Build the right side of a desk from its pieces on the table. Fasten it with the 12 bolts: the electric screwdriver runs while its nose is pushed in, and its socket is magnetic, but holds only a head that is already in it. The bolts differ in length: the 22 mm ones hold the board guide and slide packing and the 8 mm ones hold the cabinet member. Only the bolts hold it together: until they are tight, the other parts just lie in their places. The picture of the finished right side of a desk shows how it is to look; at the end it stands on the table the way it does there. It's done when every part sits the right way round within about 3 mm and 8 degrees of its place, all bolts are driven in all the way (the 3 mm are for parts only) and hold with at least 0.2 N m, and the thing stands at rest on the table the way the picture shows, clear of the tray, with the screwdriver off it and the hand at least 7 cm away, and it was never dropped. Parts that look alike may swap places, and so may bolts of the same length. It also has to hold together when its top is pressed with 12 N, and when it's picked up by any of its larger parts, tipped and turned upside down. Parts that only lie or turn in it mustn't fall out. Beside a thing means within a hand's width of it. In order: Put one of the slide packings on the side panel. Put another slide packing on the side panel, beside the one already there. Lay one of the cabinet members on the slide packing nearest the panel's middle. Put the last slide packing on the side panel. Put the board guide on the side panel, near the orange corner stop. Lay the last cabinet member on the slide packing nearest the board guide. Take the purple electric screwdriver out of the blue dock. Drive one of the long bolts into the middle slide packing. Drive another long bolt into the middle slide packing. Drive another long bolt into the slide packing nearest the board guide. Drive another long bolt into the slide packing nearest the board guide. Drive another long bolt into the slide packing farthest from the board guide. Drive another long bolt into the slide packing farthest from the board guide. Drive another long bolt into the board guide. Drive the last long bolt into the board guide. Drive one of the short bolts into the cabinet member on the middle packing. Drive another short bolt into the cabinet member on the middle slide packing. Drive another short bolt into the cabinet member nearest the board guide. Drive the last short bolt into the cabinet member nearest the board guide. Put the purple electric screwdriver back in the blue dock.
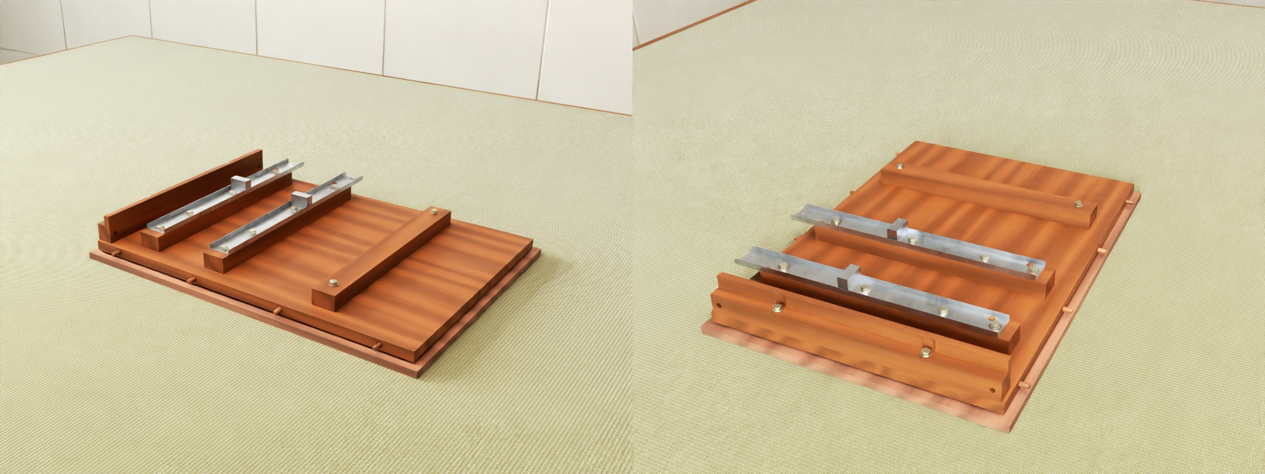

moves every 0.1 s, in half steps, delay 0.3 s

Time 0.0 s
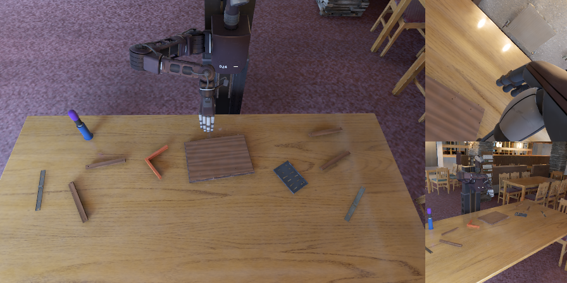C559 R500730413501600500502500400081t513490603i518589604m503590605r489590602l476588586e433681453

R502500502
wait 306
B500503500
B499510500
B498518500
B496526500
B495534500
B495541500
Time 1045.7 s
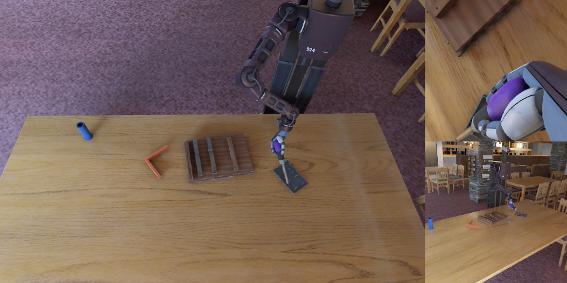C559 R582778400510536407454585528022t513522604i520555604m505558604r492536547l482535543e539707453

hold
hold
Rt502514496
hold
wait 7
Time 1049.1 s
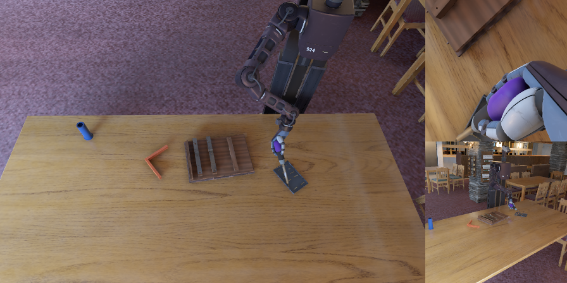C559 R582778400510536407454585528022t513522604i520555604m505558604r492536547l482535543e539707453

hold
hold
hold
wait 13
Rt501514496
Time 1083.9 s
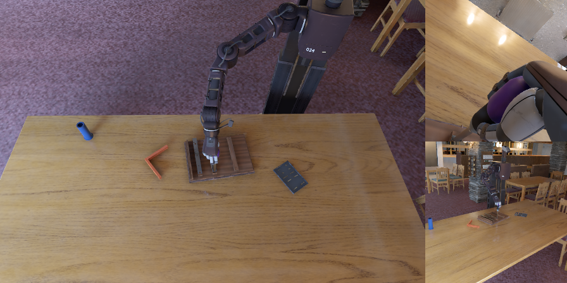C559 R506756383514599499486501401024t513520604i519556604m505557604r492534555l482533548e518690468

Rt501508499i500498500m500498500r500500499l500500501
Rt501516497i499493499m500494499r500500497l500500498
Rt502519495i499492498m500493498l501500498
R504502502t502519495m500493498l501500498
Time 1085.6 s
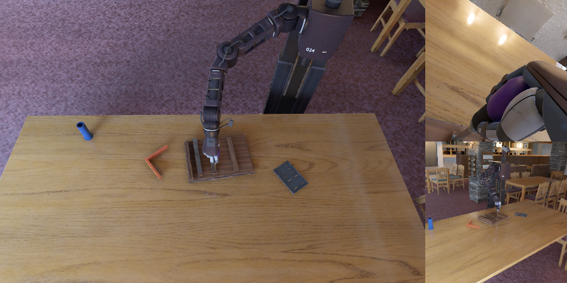C559 R506756383514599499486501401023t512520604i520554605m505556605r492535548l482535543e517690468

R504498500500480500500
R504496502500476500500
R502492502500478500500
R502490502498492500500
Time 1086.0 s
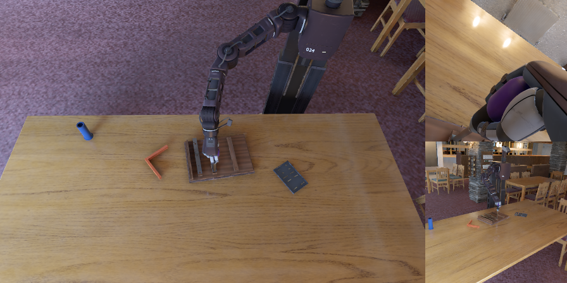C559 R506756383514599501495501400023t513520604i520554605m505556605r492536547l482535543e519691467

R504486502498508500500
R502482502498516500500
R502480500500516500500
R504488502500510500500
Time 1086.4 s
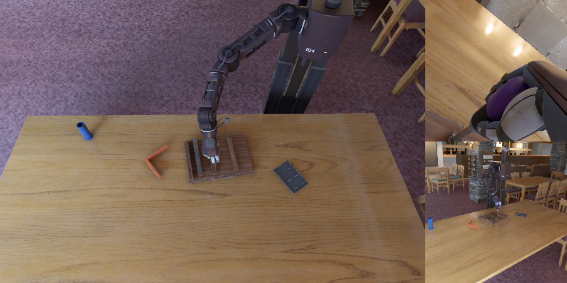C559 R506755383514599501501501400023t513520605i520554605m505556605r492536547l482535543e519692467

R504494502
hold
hold
Rm500492497
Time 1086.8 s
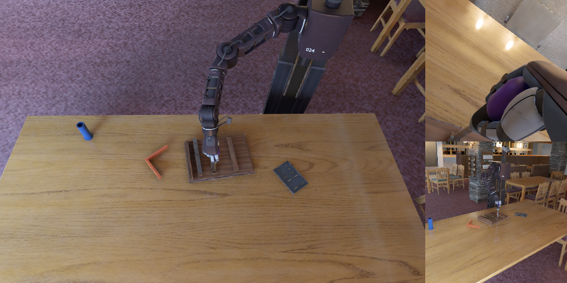C559 R506753383514599500494501400023t513520605i520554605m505557605r492536547l482535543e517690468

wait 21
Rt502518495
hold
hold
Rt501518495
hold
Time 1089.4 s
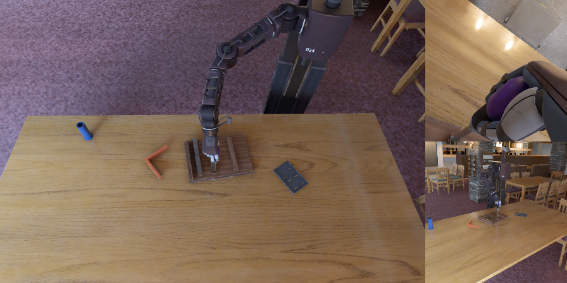C559 R506753383514599500494501400023t513520605i520554605m505556605r492536547l482535543e517690468

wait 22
Rm500492496
hold
Rt500518495
hold
hold
hold
hold
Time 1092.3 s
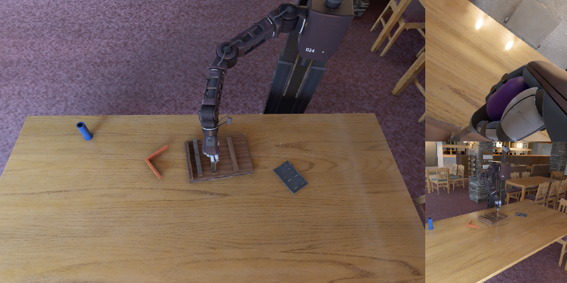C559 R506753383514599500494501400023t513520605i520554605m505557604r492536547l482535543e517690468

hold
hold
Rt501518495
hold
hold
Ri498494498
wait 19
R504488502
R502478502
R502466502
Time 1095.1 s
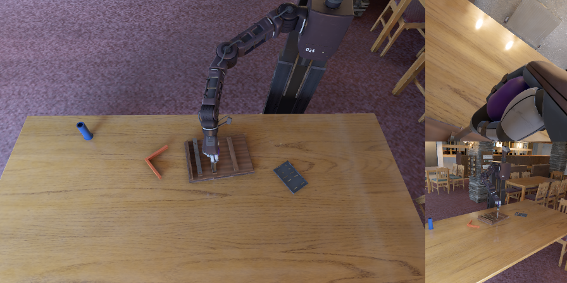C559 R506753383514599500494501400023t513520605i519555605m505557604r492536547l482535543e517690468

R502458502i500494498
R504460502
R504464502
R504476502
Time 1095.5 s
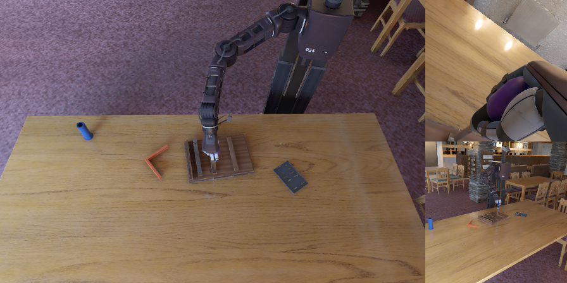C559 R506748383514599500494501400023t513520605i520555605m505557604r492536547l482535543e516687469

R504486502e496486502
hold
hold
R502494502
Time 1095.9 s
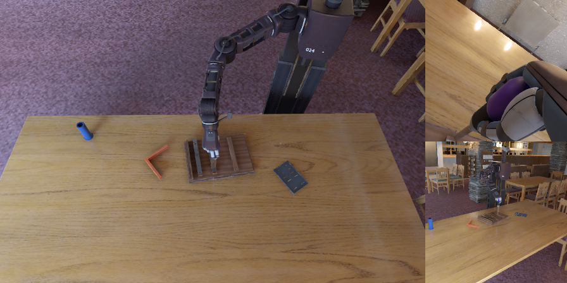C559 R506744383514599500494501400023t513521605i520555605m505557604r492536547l482535543e515685470

hold
B497502506
B490508520
B480516538
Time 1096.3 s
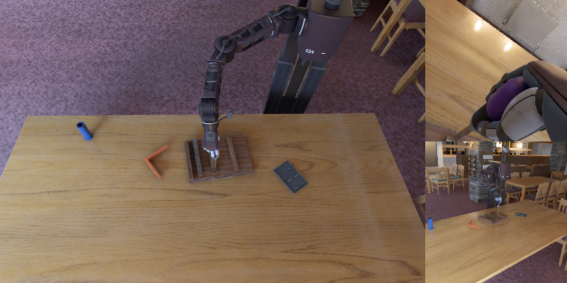C559 R506743383514599500494501400023t513521605i520555605m505557604r492536547l482535543e515684470

B471522553
B466525562
R508492506500502502500 B467524560
B472521553
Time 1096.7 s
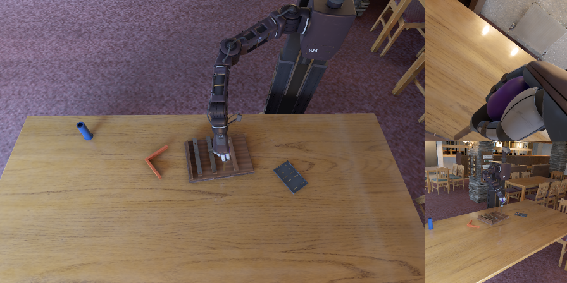C559 R526744377514599502504501400023t513521605i520555605m505557604r492536547l482535543e527684466

B480515538
B490507520
hold
hold
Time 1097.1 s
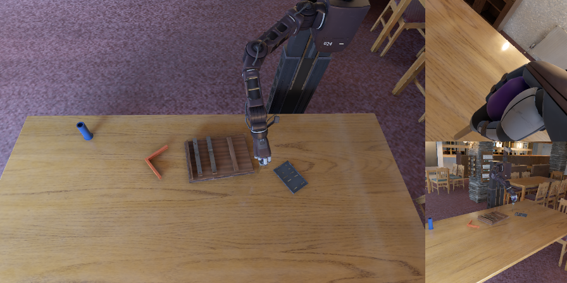C559 R561743375513599504518501402023t513521605i520555605m505557604r492536547l482535543e547684461

hold
Rt502518495
hold
hold
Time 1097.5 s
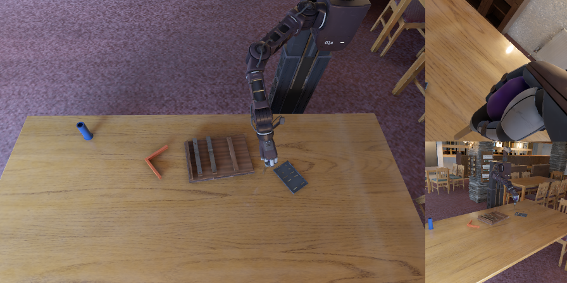C559 R561744374513599504519501402023t513521605i520555605m505557604r492536547l482535543e548684461

hold
hold
Rt501518495
hold
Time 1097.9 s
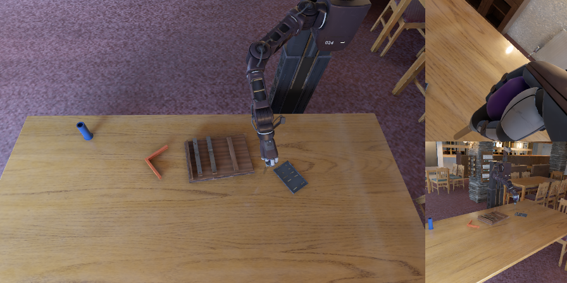C559 R562743374513599504519501402023t513521605i520555605m505557604r492536547l482535543e548684461

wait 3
R502494502
Re494512504
hold
R502496504e492524506
Re492524504
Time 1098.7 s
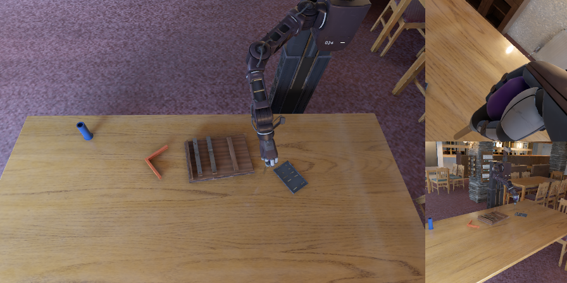C559 R562743374513599504519501402023t513521605i520555605m505557604r492536547l482535543e548684461

Re492528504
hold
R502496502e496520502
hold
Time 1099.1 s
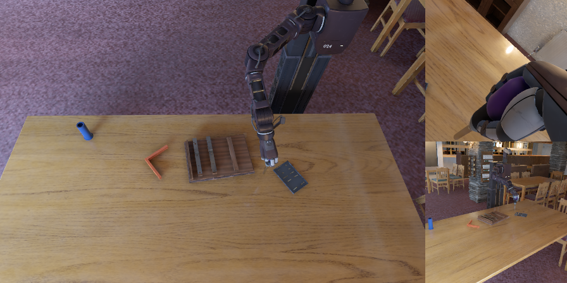C559 R562743374513599504519501402023t513521605i520555605m505557604r492536547l482535543e546689462

hold
hold
hold
hold
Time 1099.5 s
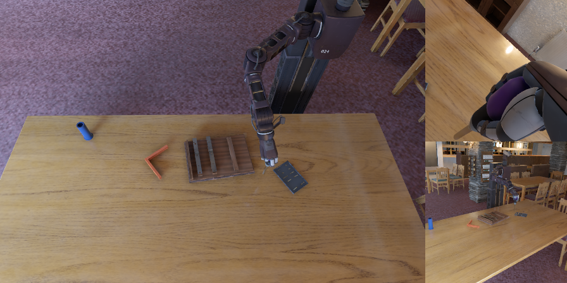C559 R562743374513599504519501402023t513521605i520555605m505557604r492536547l482535543e546691462

hold
hold
Rt500518495
hold
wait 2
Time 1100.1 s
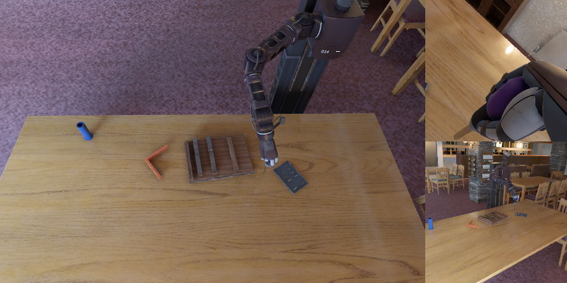C559 R562743374513599504519501402023t513521605i520555605m505557604r492536547l482535543e546691462

hold
R508496502500504500500
R516498500500508500500
R532498496500516500500t501518495
R546500491500524500500
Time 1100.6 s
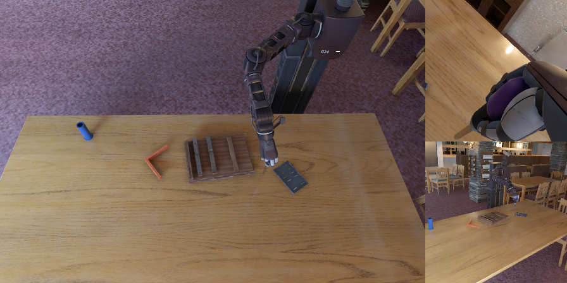C559 R562743374513599504518501402023t513521605i520555605m505557604r492536547l482535543e546691462

R560498489498530500500
R568498487498534502500
R572500487498538502500
R572500483500540500500
